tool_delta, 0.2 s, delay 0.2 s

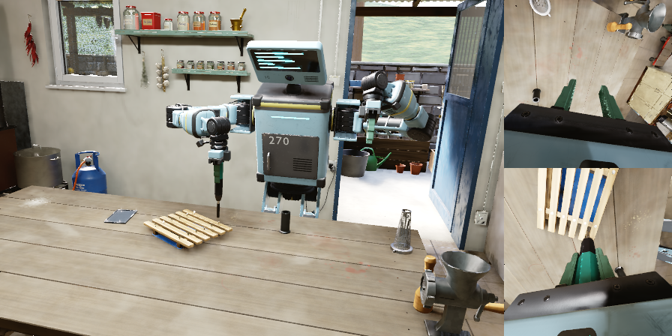R -119 447 1478, 1 100 0, 22 0 97, 29. L 422 250 1358, -10 91 -41, -22 -42 -88, 44. Base. Camera 691, 1 26 97, 100 -3 0

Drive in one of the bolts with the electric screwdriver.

R518494516500501509471 L500500500 B500500500
